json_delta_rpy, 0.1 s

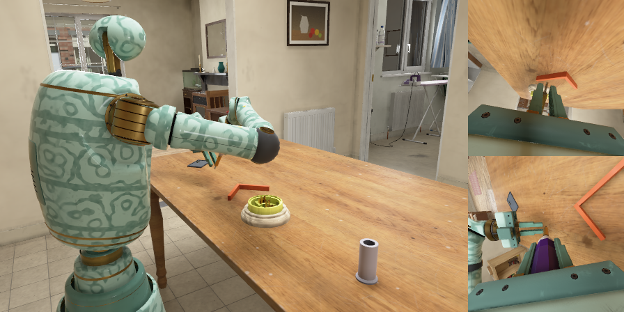R 479 55 183, 1 64 -76, 20 -75 -63, 32. L 480 154 100, 0 -72 -70, 100 0 0, 13. Base. Camera -106 -1048 486, 48 84 -26, 86 -50 -4

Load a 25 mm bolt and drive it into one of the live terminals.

{"right": {"position": {"x": 0.0, "y": -9.6, "z": 3.8}, "rotation": {"roll": -1.3, "pitch": 0.1, "yaw": 0.0}, "grip": 0.20}, "left": {"position": {"x": 4.3, "y": 18.5, "z": 5.6}, "rotation": {"roll": 1.8, "pitch": -1.2, "yaw": -1.6}}}
